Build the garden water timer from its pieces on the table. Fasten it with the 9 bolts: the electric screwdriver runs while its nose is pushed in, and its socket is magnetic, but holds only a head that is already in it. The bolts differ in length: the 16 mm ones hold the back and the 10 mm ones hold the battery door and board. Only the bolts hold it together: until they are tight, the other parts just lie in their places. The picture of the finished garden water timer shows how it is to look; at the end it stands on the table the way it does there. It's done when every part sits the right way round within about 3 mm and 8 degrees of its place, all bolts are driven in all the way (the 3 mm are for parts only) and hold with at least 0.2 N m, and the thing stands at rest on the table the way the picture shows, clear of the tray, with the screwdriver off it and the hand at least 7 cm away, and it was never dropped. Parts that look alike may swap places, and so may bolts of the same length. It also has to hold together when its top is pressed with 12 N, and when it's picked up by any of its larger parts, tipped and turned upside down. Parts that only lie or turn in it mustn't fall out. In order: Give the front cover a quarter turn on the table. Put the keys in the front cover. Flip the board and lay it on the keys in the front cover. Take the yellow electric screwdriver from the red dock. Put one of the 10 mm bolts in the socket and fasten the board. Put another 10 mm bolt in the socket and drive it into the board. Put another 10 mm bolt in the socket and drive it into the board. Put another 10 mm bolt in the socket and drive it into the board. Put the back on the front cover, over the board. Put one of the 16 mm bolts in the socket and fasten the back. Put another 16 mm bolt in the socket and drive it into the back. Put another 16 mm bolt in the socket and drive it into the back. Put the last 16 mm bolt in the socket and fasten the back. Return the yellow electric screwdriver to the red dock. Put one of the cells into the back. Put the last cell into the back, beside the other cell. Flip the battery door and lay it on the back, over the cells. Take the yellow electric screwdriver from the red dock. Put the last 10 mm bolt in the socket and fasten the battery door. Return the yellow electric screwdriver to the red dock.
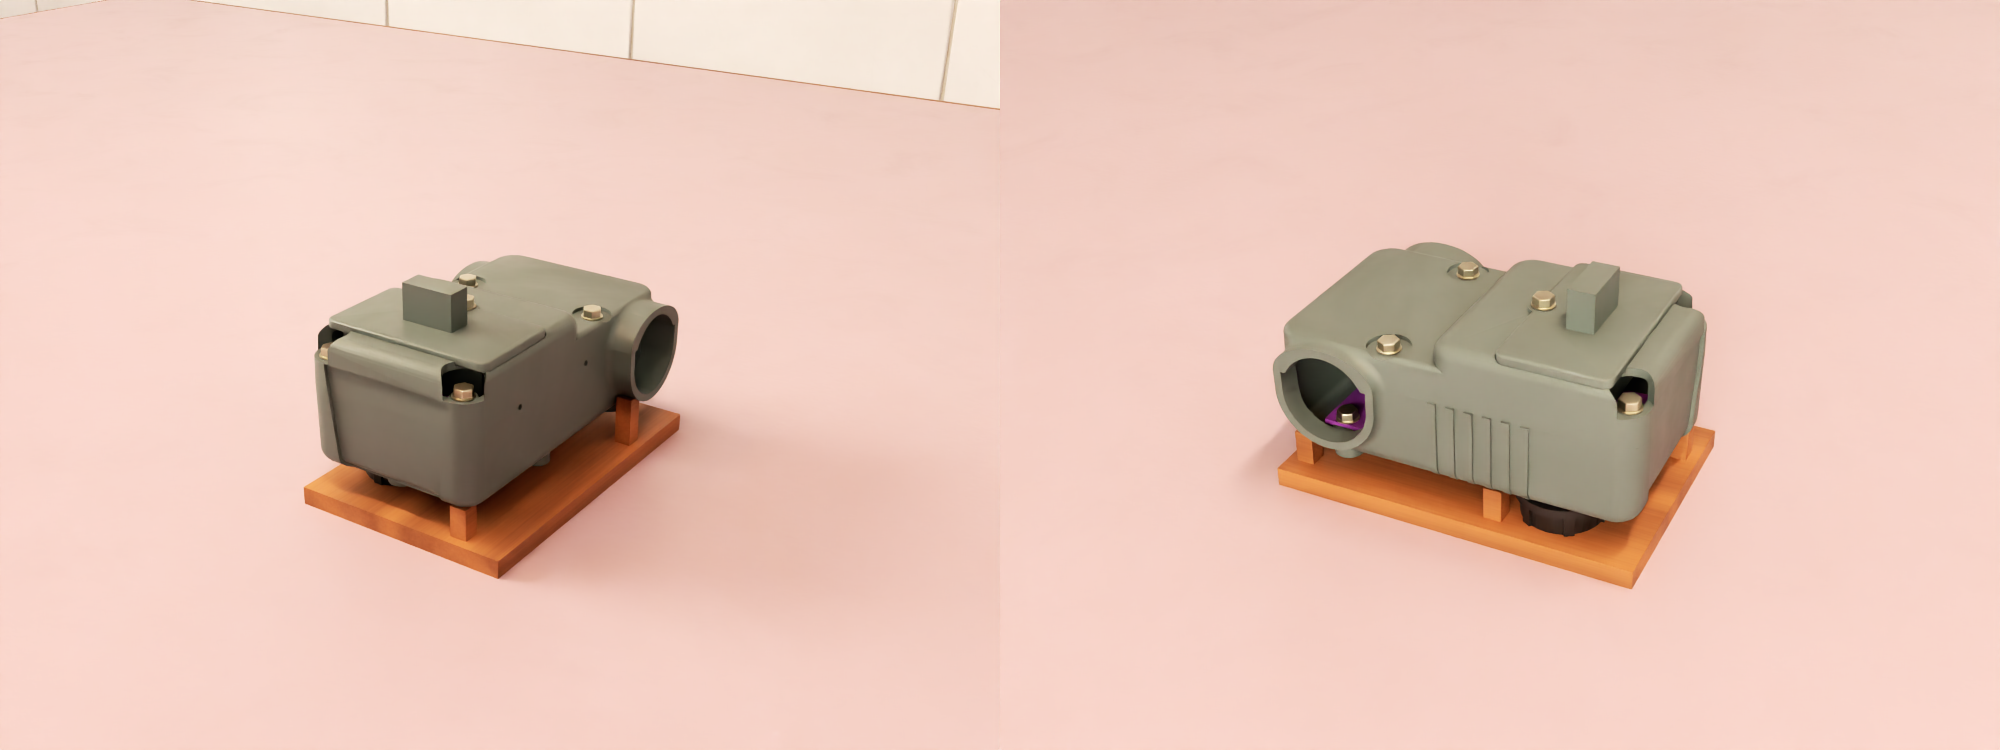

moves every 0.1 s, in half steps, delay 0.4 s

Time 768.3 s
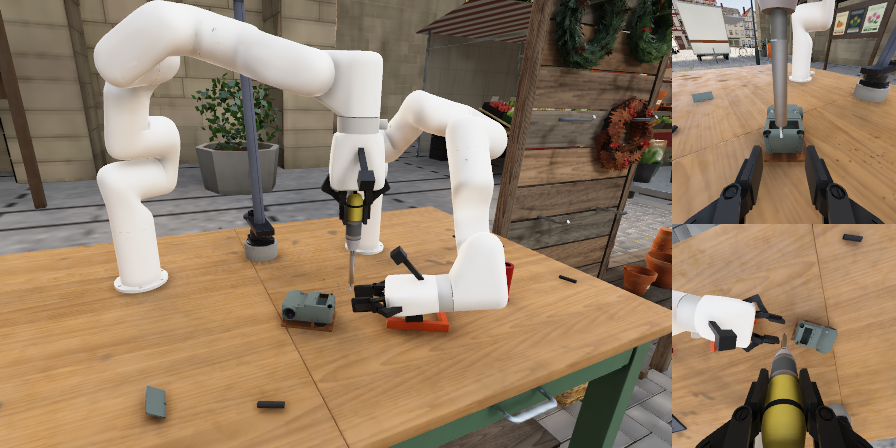C520 R511559420501600501400501490031e408489449 L515606422403520515515500599049e561513481

R482518492500512500500 L466506503
R491508496 L472508505
L480506502
L486504503
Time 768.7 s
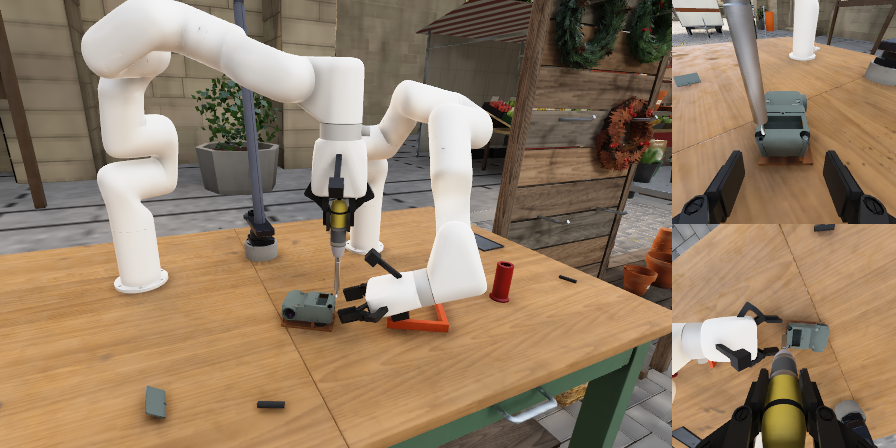C520 R503562418501600501400501510031e402487452 L508611423408536514515500599078e555507482

hold
hold
L500500500500500500460
L500500500500500500460
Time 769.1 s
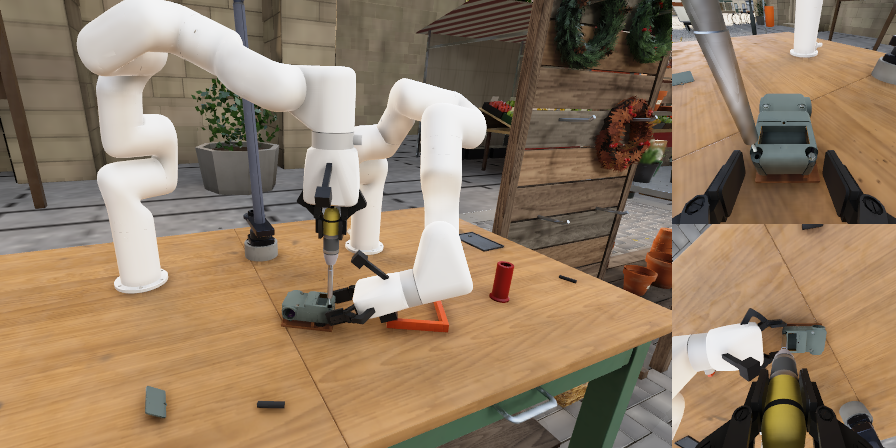C520 R500565417501600501401501515031e401486453 L501612424408537514515500599078e553506482

L500500500500500500460
L500500500500500500460
L500500500500500500460
L500500500500500500460
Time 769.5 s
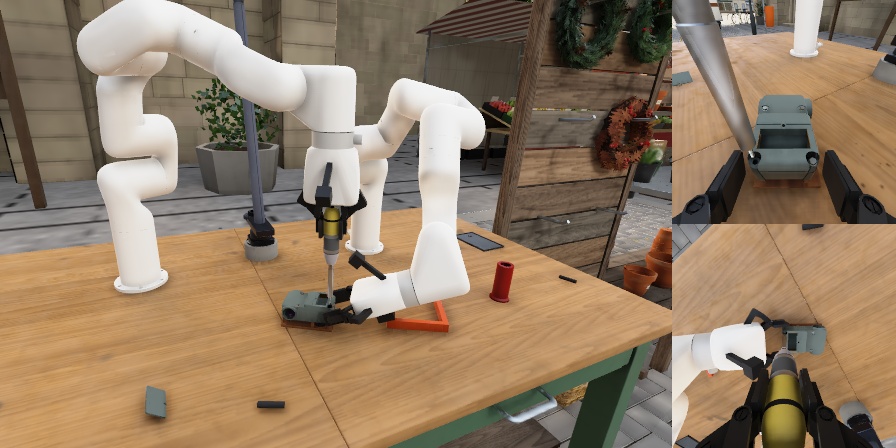C520 R500565417501600501401501515031e401486453 L501613424408537514515500599075e552506482

L500500500500500500460
hold
hold
hold
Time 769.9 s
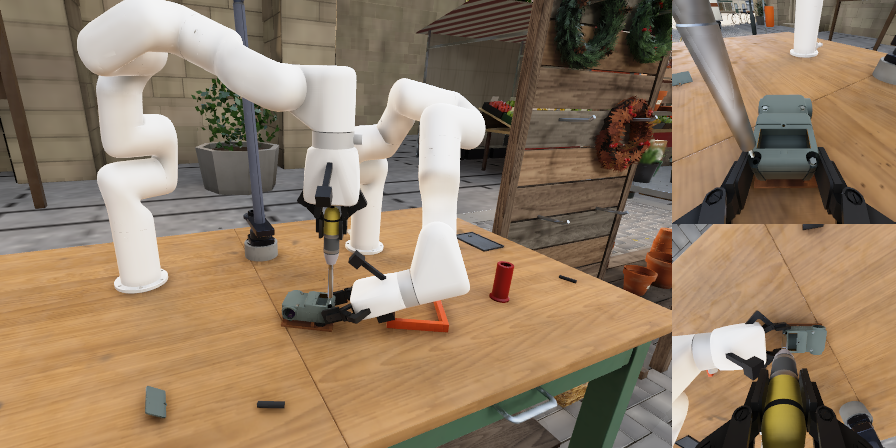C520 R500565417501600501401501515031e401486453 L501613424408537514515500599061e552506482

hold
hold
hold
hold
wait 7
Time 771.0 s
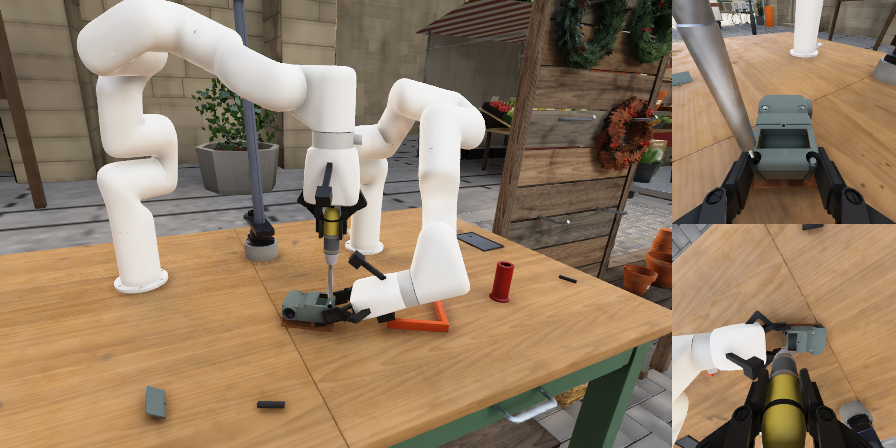C520 R500565417501600501401501515031e401486453 L501613424408537514515500599061e552506482

hold
hold
hold
hold
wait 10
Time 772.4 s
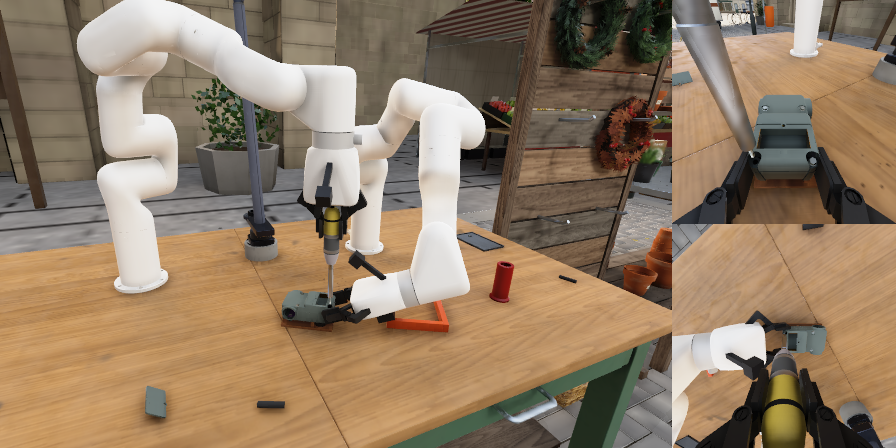C520 R500565417501600501401501515031e401486453 L501613424408537514515500599061e552506482

hold
hold
hold
hold
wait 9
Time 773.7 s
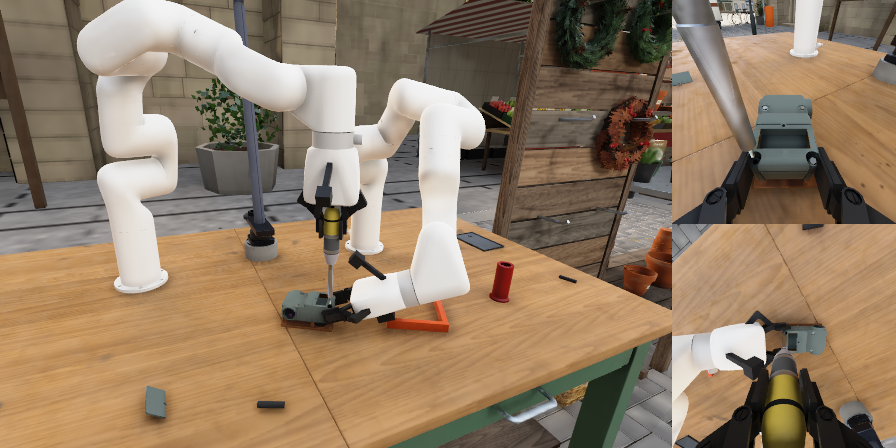C520 R500565417501600501401501515031e401486453 L501613424408537514515500599061e552506482

hold
R500500500
R498504499
R498508499
R500510500
R502508501
R499508502
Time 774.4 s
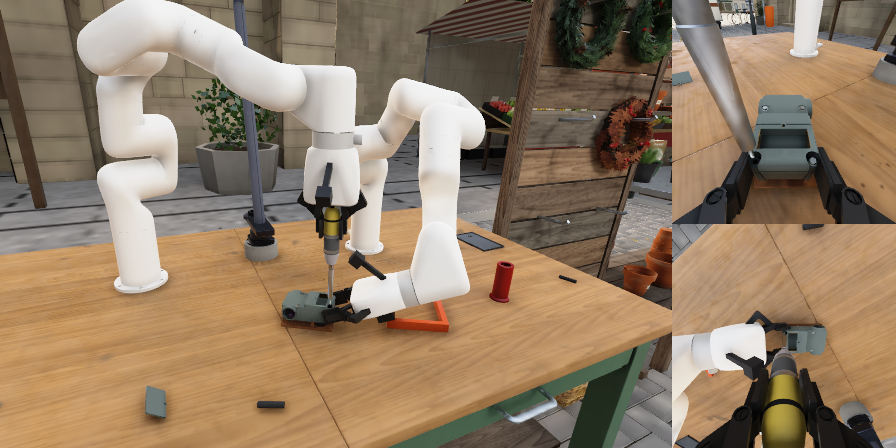C520 R500565417501600501401501515031e401486453 L501613424408537514515500599061e552506482

R500506500
R500506500
R500508500
R500510500
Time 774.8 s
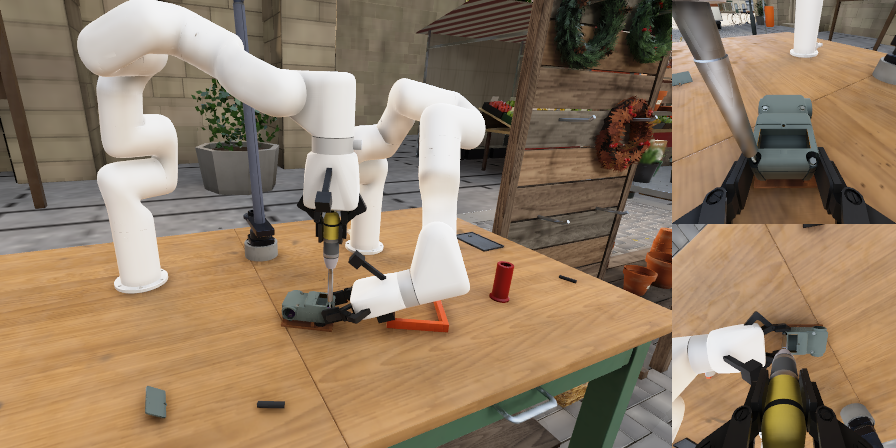C520 R500568417501600501401501515031e401486452 L501613424408537514515500599061e552506482

R500508500
R498506499
R497506501
R497508501
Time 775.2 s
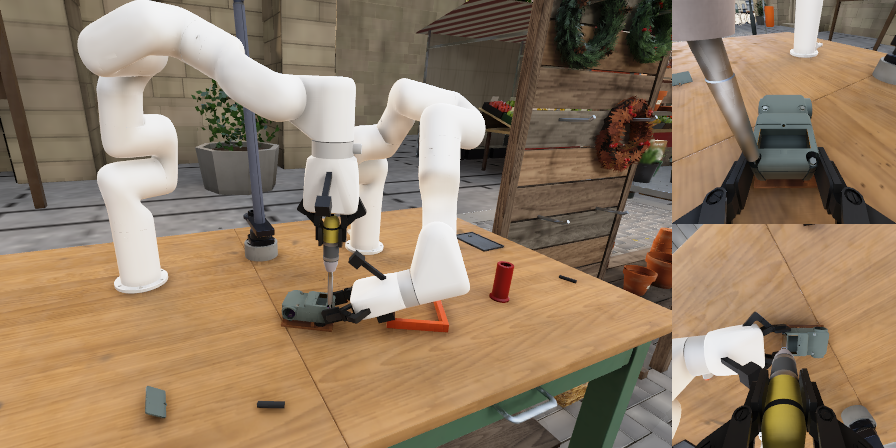C520 R500570417501600501401501515031e401486452 L501613424408537514515500599061e552506482

R498510499
R500500500
hold
hold
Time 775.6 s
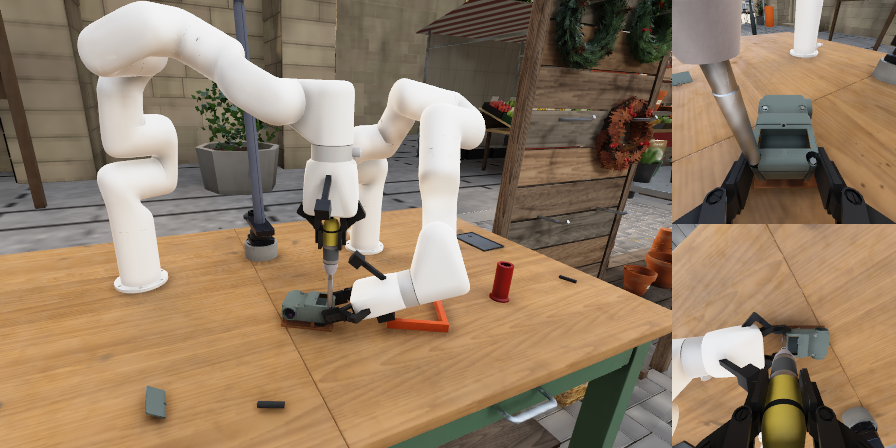C520 R500571417501600501401501515031e401486452 L501613424408537514515500599061e552506482

hold
hold
hold
hold
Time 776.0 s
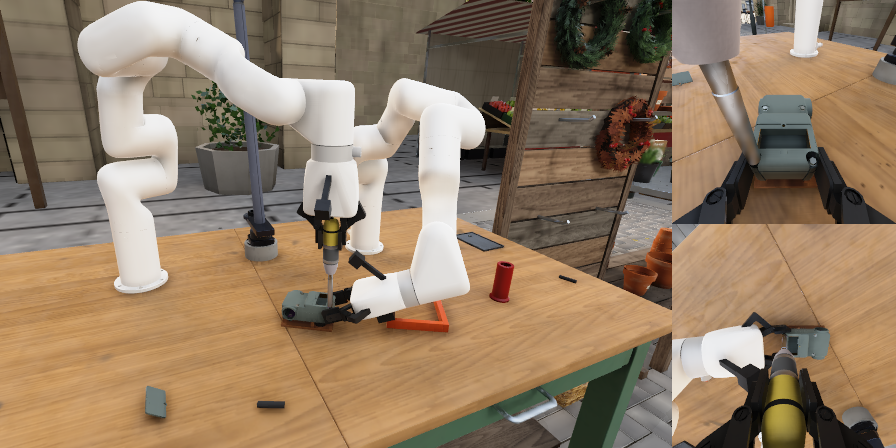C520 R500571417501600501401501515031e401486452 L501613424408537514515500599061e552506482

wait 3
R501502498
R502502496
R500502500
R498502504
R497504503
R496504498
R499504497
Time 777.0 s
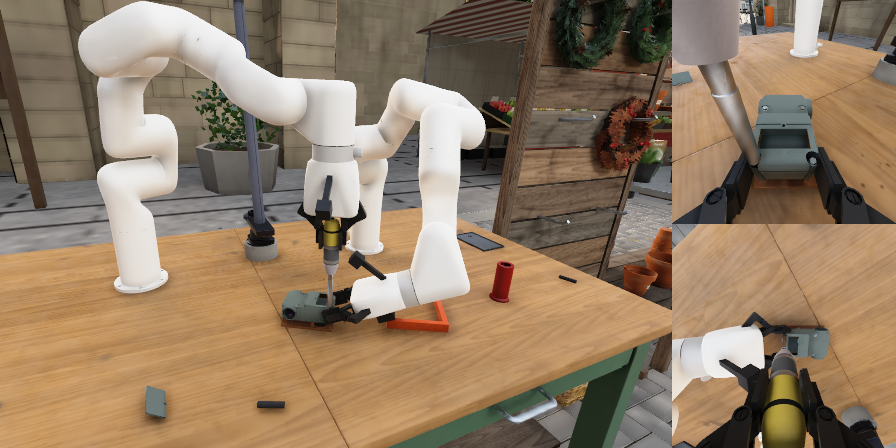C520 R500571417501600502401500515031e402486452 L501613424408537514515500599061e552506482

R501504498
hold
R498504499
R498508499
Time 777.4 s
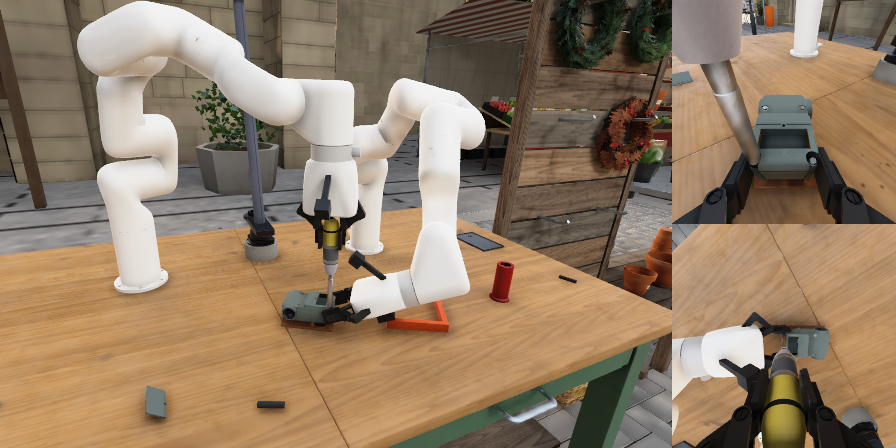C520 R500571417501600501401501515031e401486452 L501613424408537514515500599061e552506482

R498512499
R498514499
hold
hold
R499510502
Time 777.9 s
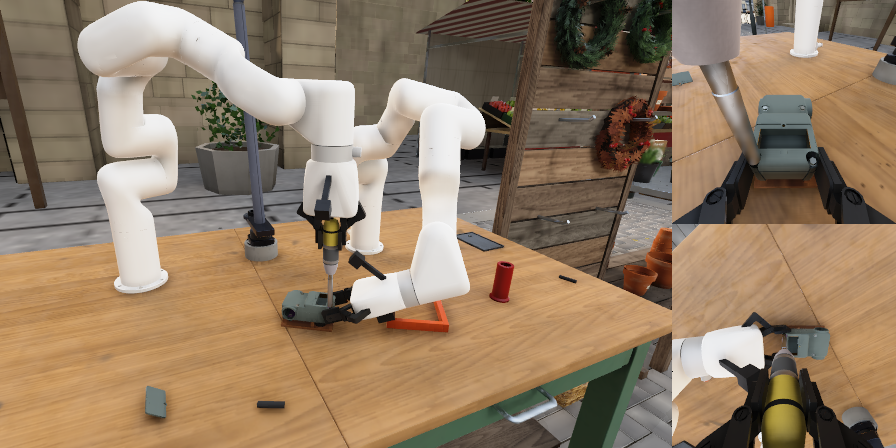C520 R500571417501600501401501515031e401486452 L501613424408537514515500599061e552506482

hold
R497510501
hold
hold
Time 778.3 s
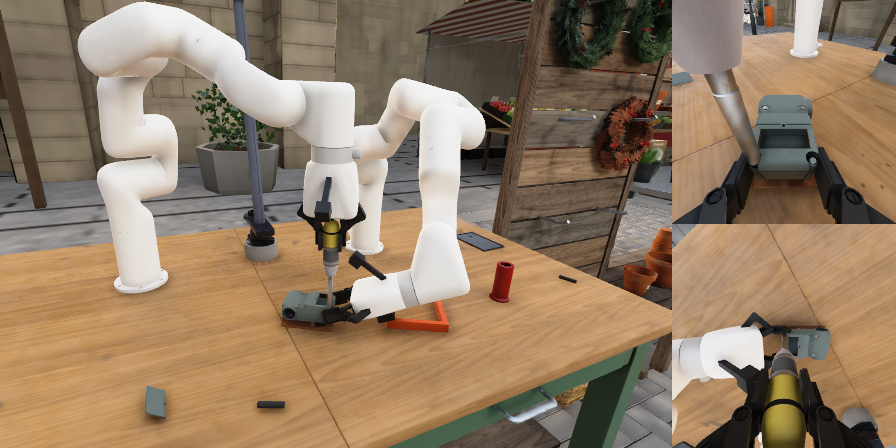C520 R500571417501600501401501515031e402486452 L501613424408537514515500599061e552506482

hold
R498510499
hold
hold
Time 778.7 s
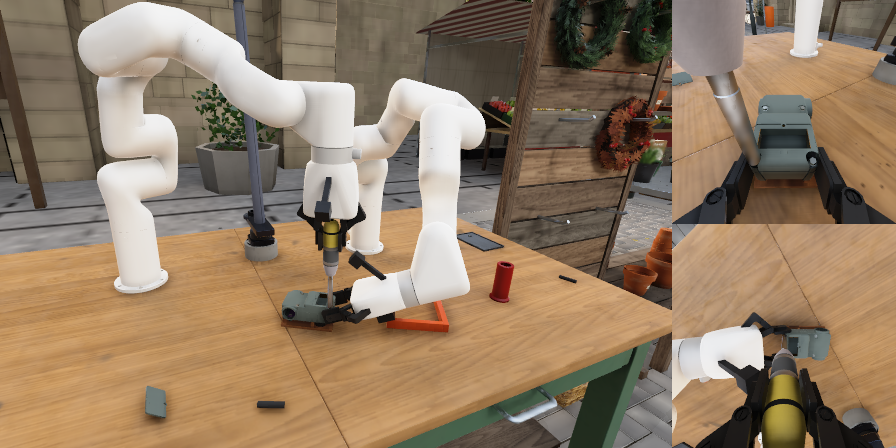C520 R500572417501600501401501515031e402486452 L501613424408537514515500599061e552506482

hold
hold
hold
R499510502
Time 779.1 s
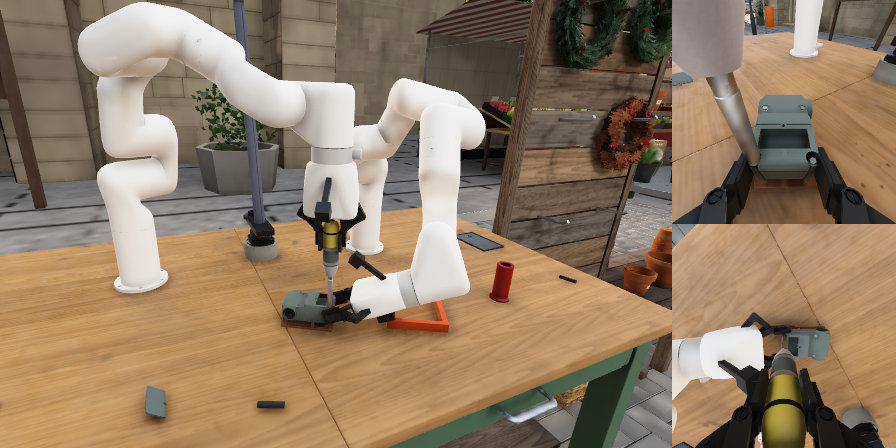C520 R500572417501600501401501515031e402486452 L501613424408537514515500599061e552506482

hold
R498510499
hold
hold
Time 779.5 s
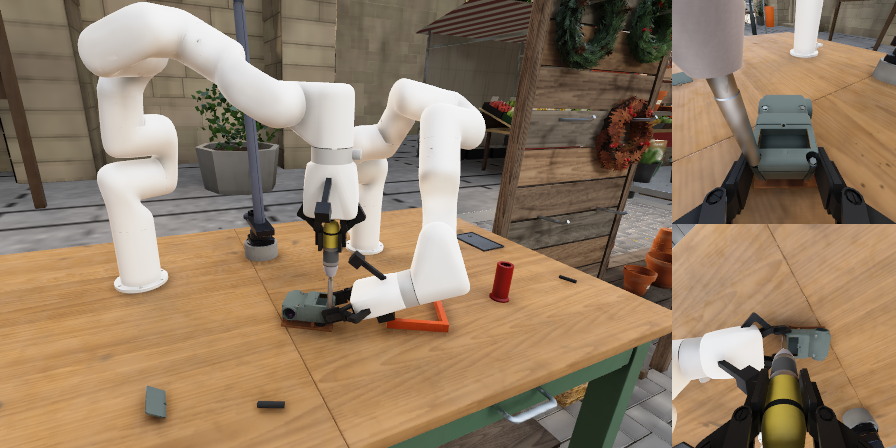C520 R500572417501600501401501515031e402486452 L501613424408537514515500599061e552506482

hold
hold
hold
hold
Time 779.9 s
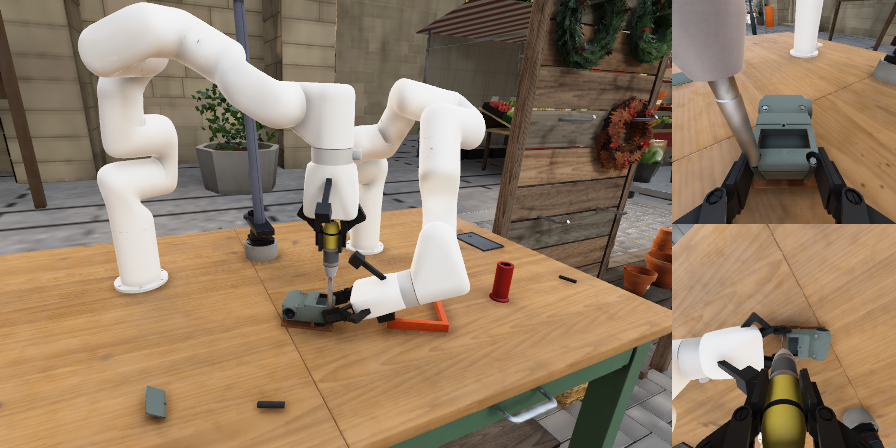C520 R500572417501600502401501515031e402486452 L501613424408537514515500599061e552506482

hold
hold
hold
R496508498
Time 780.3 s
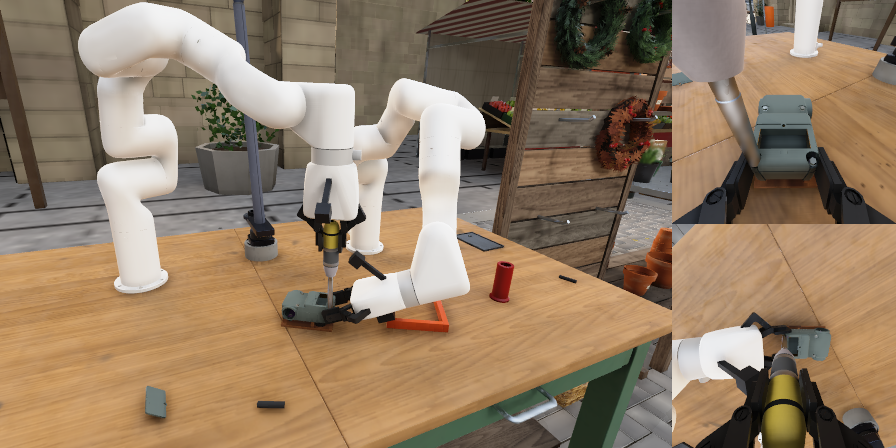C520 R500572417501600501401501515031e402486452 L501613424408537514515500599061e552506482

hold
hold
hold
hold
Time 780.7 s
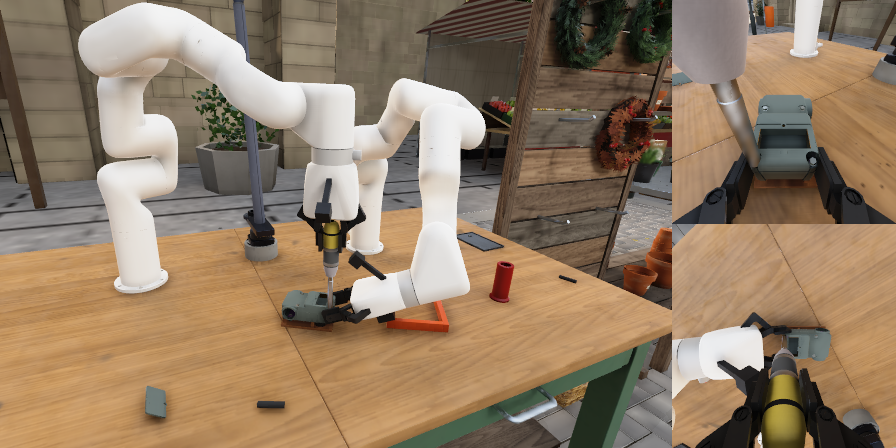C520 R500572417501600501401501514031e402486452 L501613424408537514515500599061e552506482

R497510501
R499508502
hold
hold
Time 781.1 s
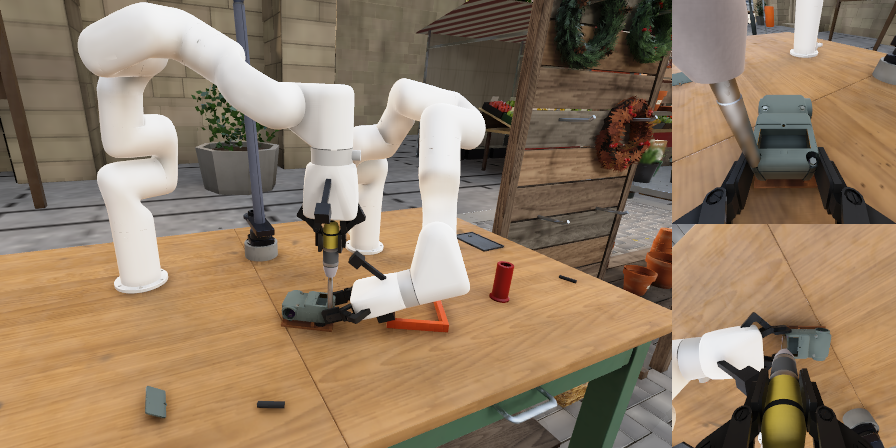C520 R500572417501600502401501515031e402486452 L501613424408537514515500599061e552506482

R498508499
hold
hold
R498510499
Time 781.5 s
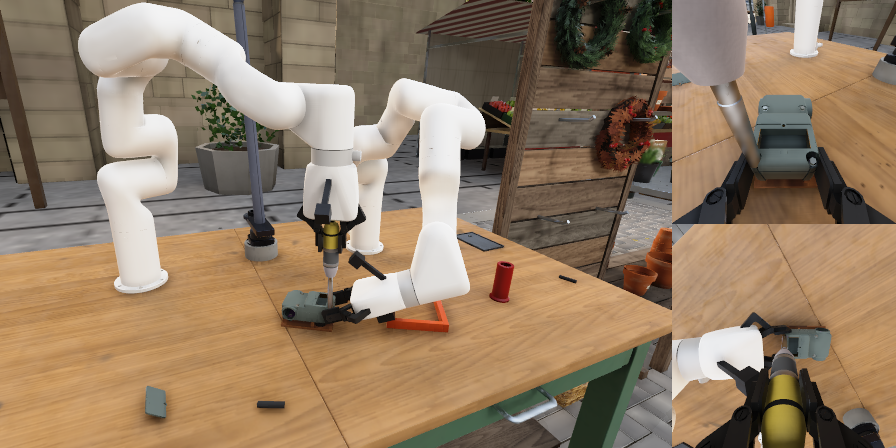C520 R500572417501600502401501515031e402486452 L501613424408537514515500599061e552506482

hold
hold
hold
hold
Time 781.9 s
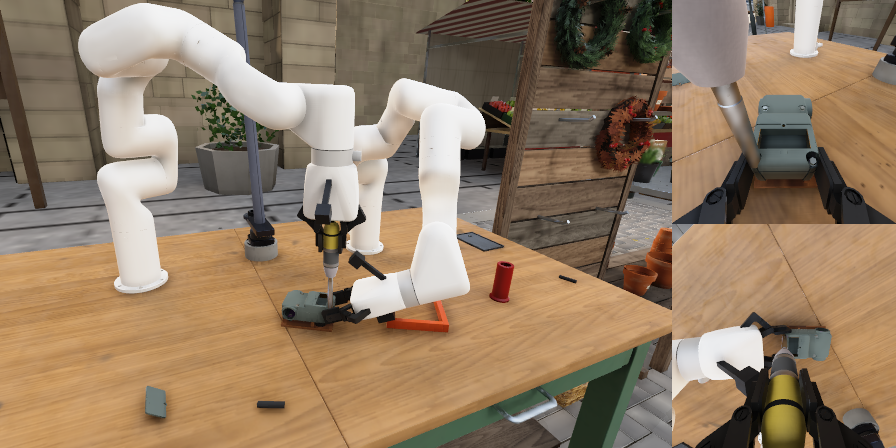C520 R500572417501600502401501515031e402486452 L501613424408537514515500599061e552506482

hold
hold
hold
hold
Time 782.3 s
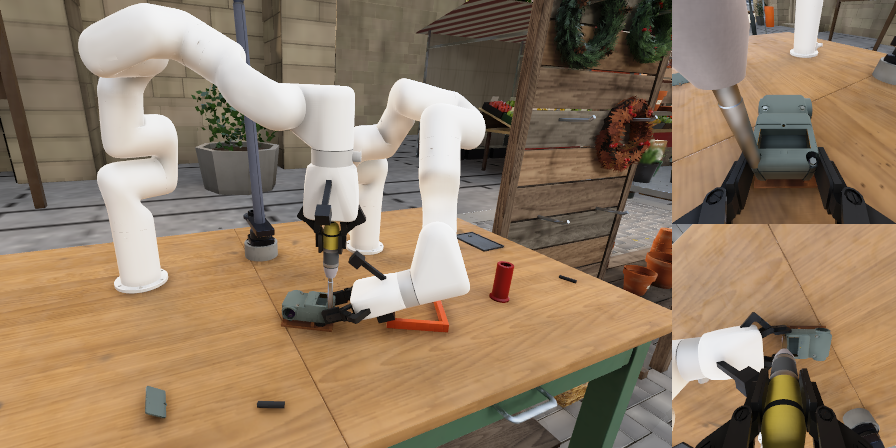C520 R500573417501600502401501514031e402487452 L501613424408537514515500599061e552506482

hold
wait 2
R496508498
hold
hold
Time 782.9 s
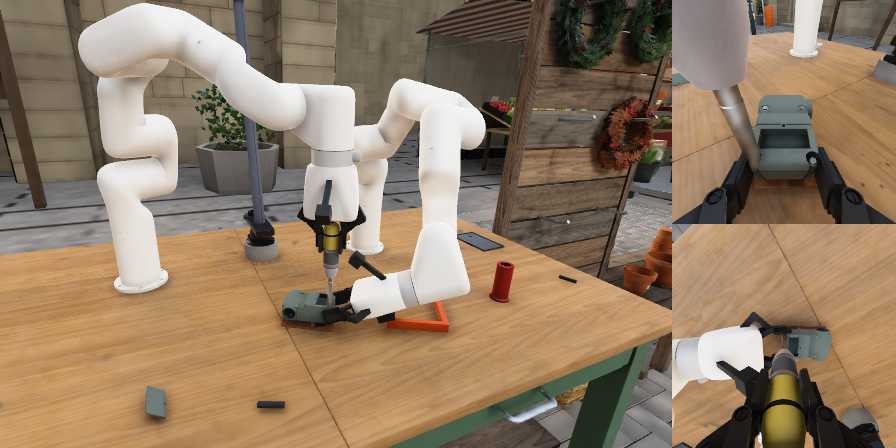C520 R500573417501600502401501515031e402487452 L501613424408537514515500599061e552506481

hold
hold
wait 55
R497502501499496502500
R497496501499492502500
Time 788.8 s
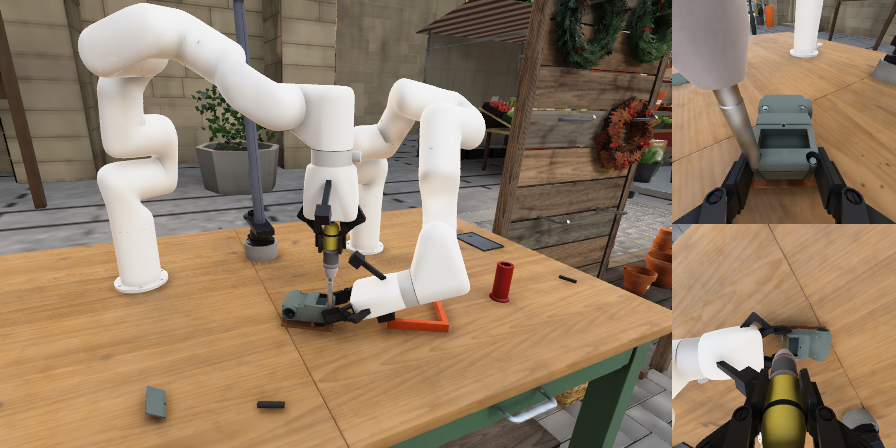C520 R500573417501600502401501515031e402486452 L501613424408537514515500599061e552506482

R496490500
R496482500499498502500
R498466499
R502448501 L507502499500498500516
R499430502500502500500
R493432506500512500500
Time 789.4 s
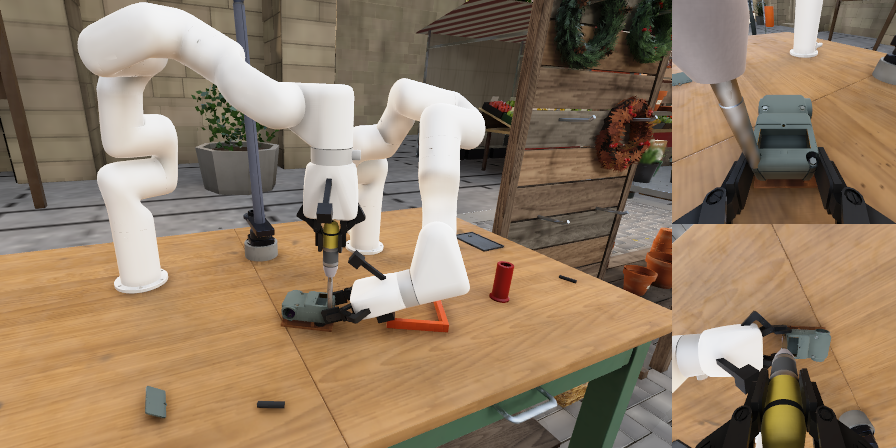C520 R500572417501600501401501511031e401486452 L500613424408537514516500599061e552506482

R498442506500542500500
R502466512501570503500
R505486515501584503500
R505492515500588500500 L503498499
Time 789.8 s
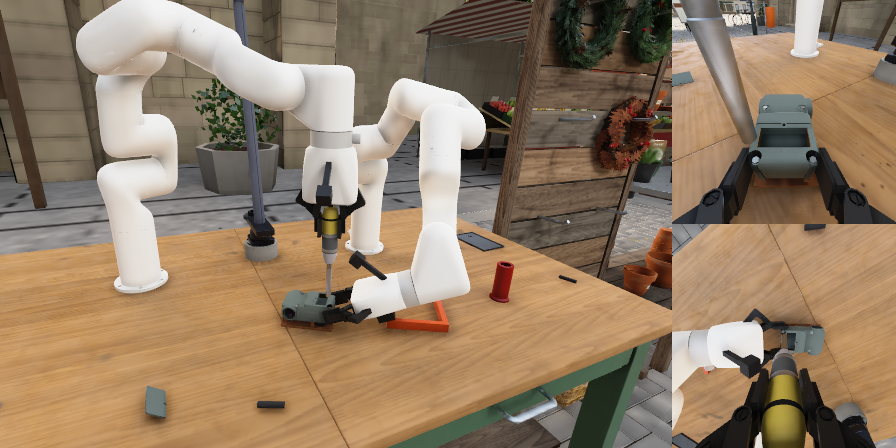C520 R499563418500600501401500511031e400485454 L501613424408537513515500599068e553506482

R505494515498588499500 L514492497
R505496515498588499500 L530484495
R505496513500586500500 L547474492
R504494510500578500500 L549460492501498503496
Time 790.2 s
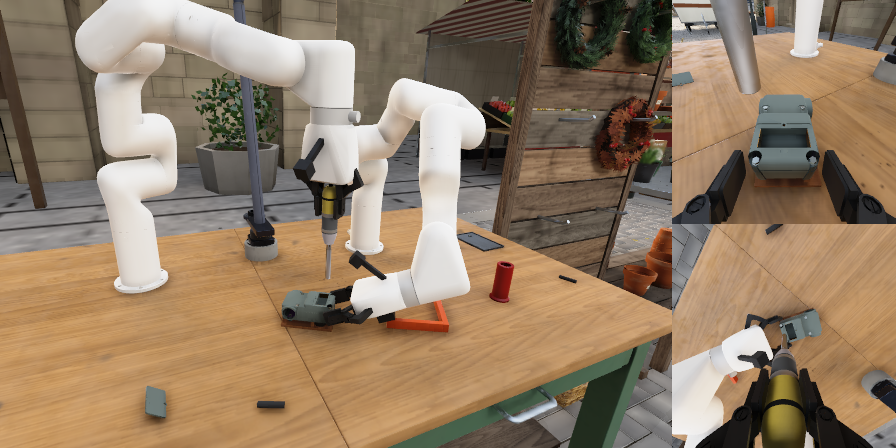C520 R499555420500600501415500553031e399485455 L501613424408537514515500599077e552506482

R505496509500556500500 L540438493502494510500
R503496508500536500500 L525418498501492518489
L514406502501488524500
L512402503502486527493
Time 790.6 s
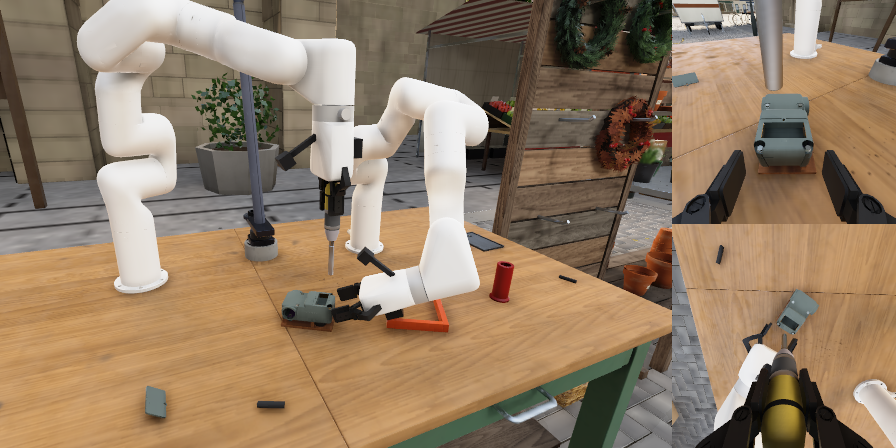C520 R500554423501600500464501593031e398485456 L506609423408537514515500599077e554505483

L511398505502486527500
L510396507502488527495
L511400509502488527500
L509414508501490524500
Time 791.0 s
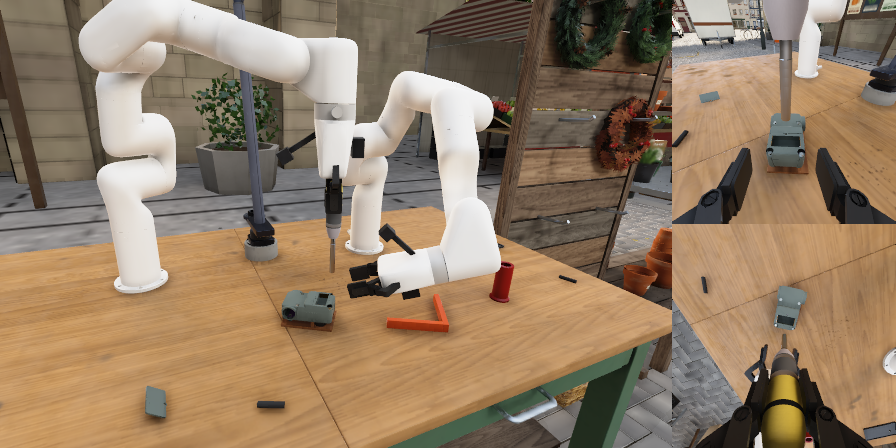C520 R501554424500600499494501600031e399485457 L513593423404527507508501600067e555500490

L506438507501492518500
L505458504501494513500
L501480503
L500494500501500503503
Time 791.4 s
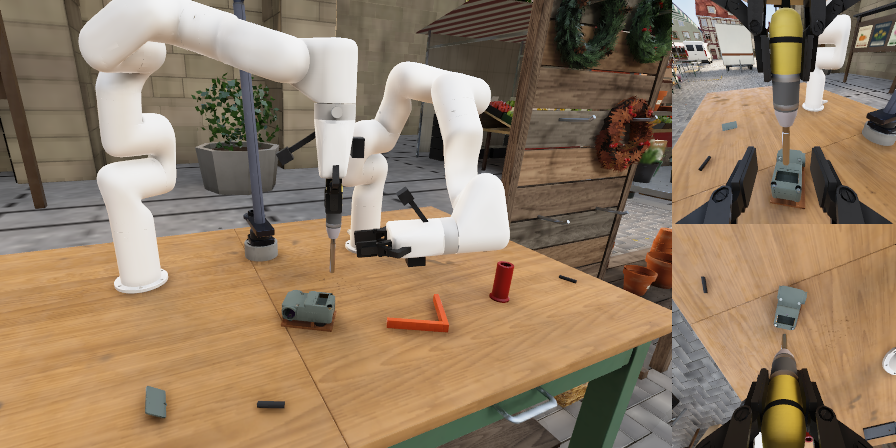C520 R501554424501600500493500600031e399485457 L516572424400509498498501600055e554494499

hold
hold
L500502500500500500496
hold
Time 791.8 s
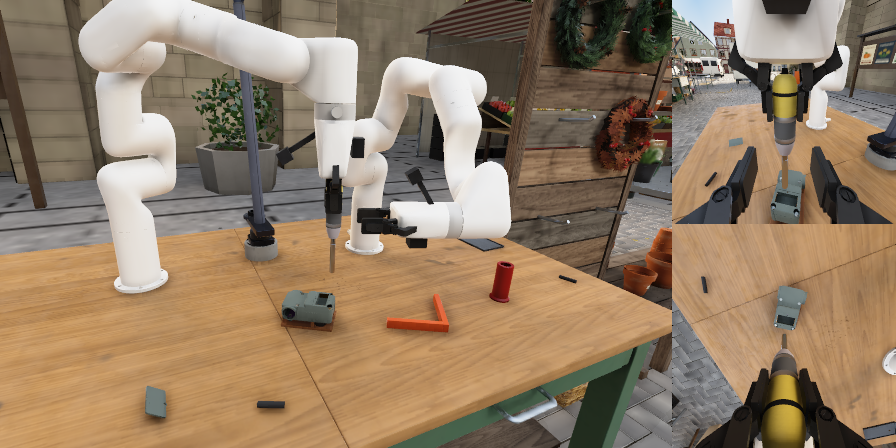C520 R501554424501600500493501600031e399485457 L517562425400500493493500600055e553491503

hold
hold
hold
hold
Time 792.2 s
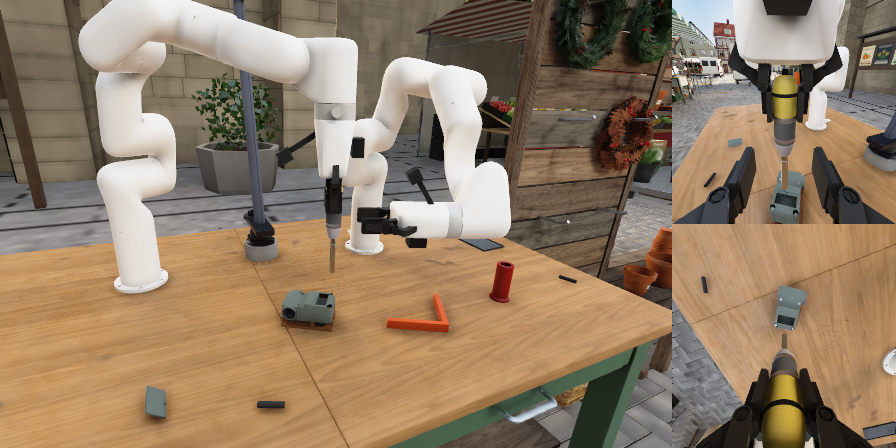C520 R501554424501600500493501600031e399485457 L517562425400500494494500600058e553491503

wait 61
L494500499500500500503
L482502501
L467504501499500502496
L452504499
L447504497
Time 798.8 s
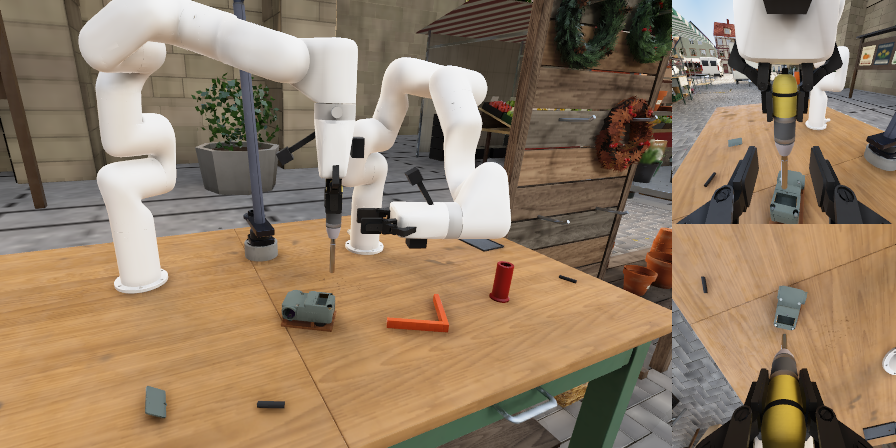C520 R501554424501600500493501600031e399485457 L517562425400500494494499600054e553491503

L451502499
L461502499
L470498498
L483500499
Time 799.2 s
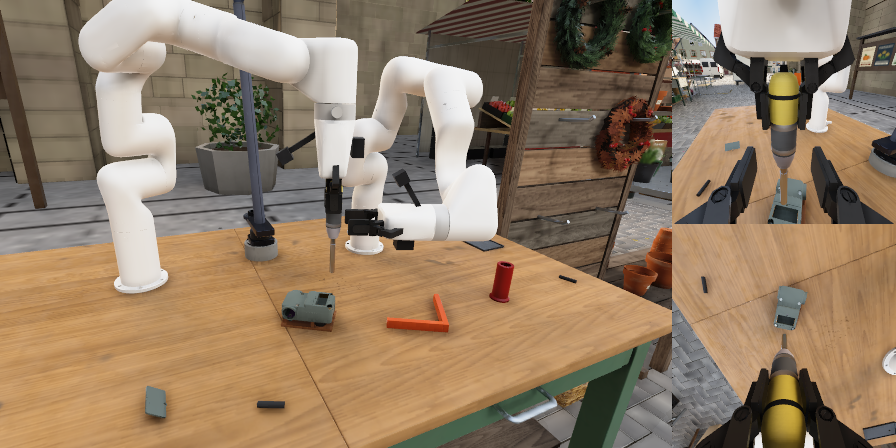C520 R501554424500600500493501600031e399485457 L509563425400499494494500600055e551491503

hold
hold
L500500500500500500460
L500500500500500500460
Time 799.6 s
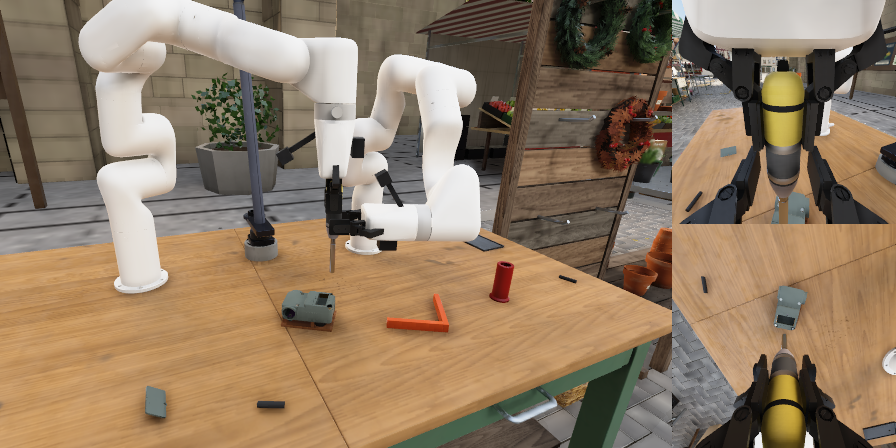C520 R501554424501600500493501600031e399485457 L501563424400499494494500600050e548490503

L500500500500500500460
L500500500500500500460
L500500500500500500462
hold
hold
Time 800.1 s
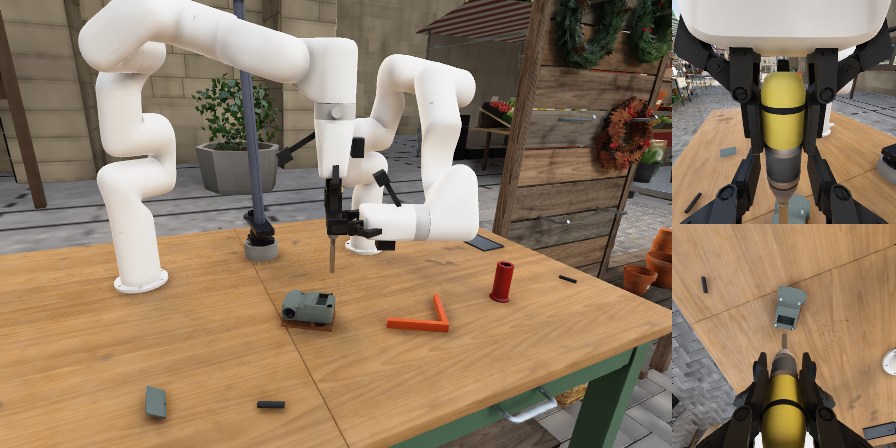C520 R501554424501600500493501600031e399485457 L500563424400499494494500600047e548490503

hold
hold
hold
hold
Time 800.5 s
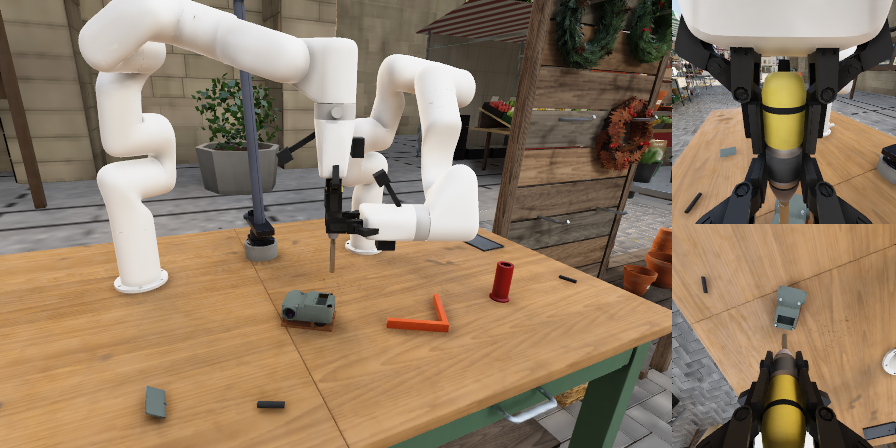C520 R501554424501600500493501600031e399485457 L500563424400499494494500600031e548490503

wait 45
R501498498500502500522
hold
hold
hold
hold
hold
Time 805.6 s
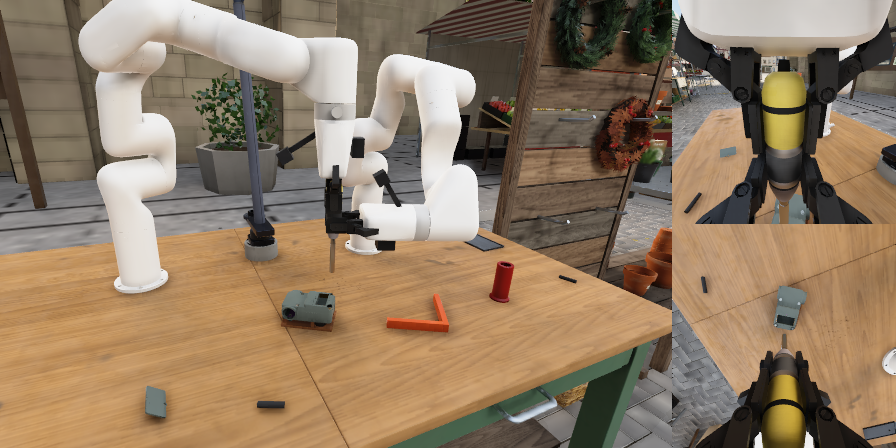C520 R501554424500600500494500600031e399485457 L500563424400499494494500600031e548490503

R499502502
hold
hold
hold
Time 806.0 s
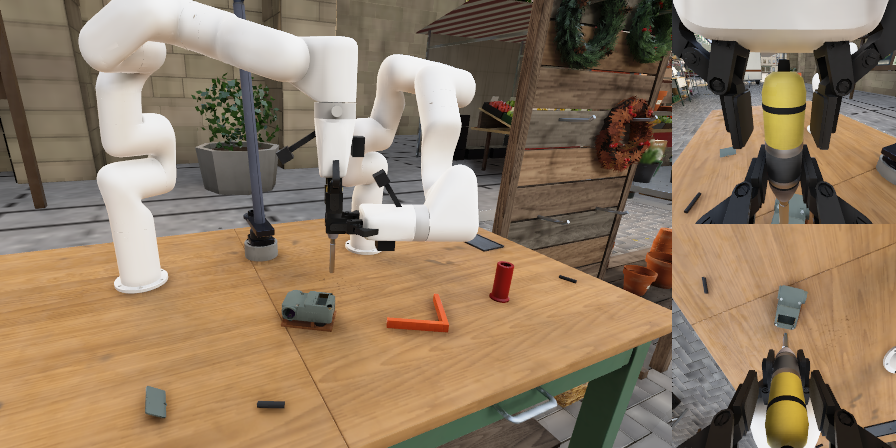C520 R501553424501600500494500600053e399485457 L500563424400499494494500600031e548490503

hold
R500488500
R501470503 L500498500
R501444503
R501426503500498500500
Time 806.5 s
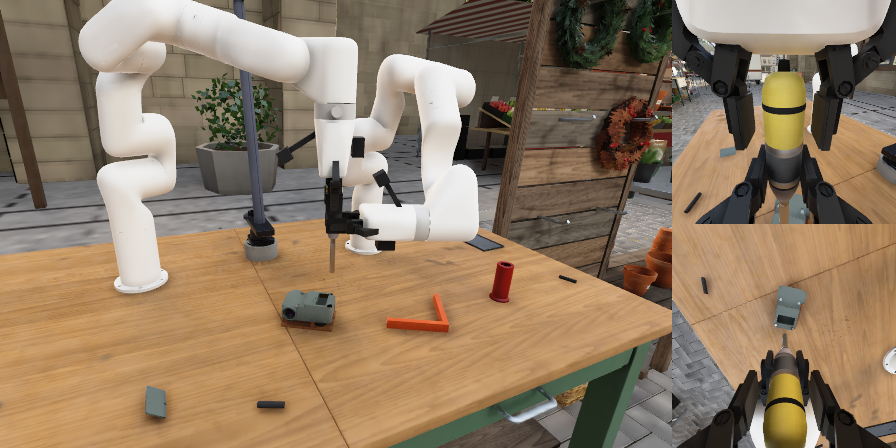C520 R501554424501600500494500600053e399485457 L500563424400499494494500600031e548490503

R500416496500496500500
R495416487500490500500
R486438455500470500500
R478466419499448502500
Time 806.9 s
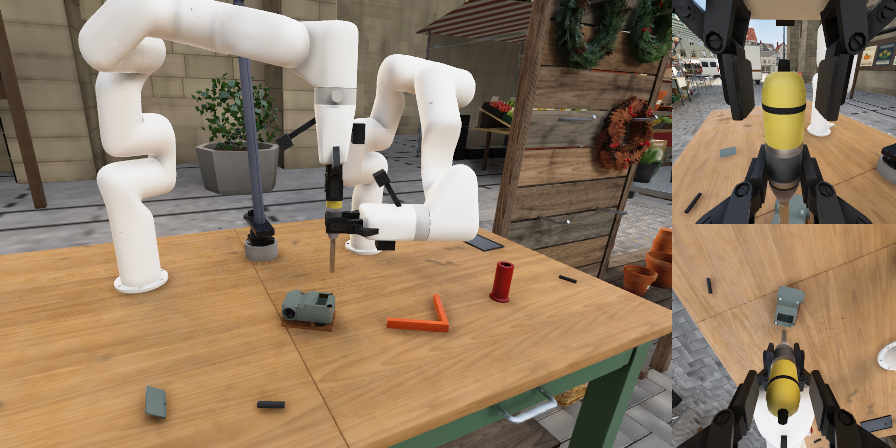C520 R501545424501600499494501600053e399485457 L500563424400499494494500600031e548490503

R470504401501434503500 L510498498509498493500
R471530410501432503500 L523496497520498483500
R471552414499436502500 L543492492537496470500
R471570420500444500500 L557490494552492459500
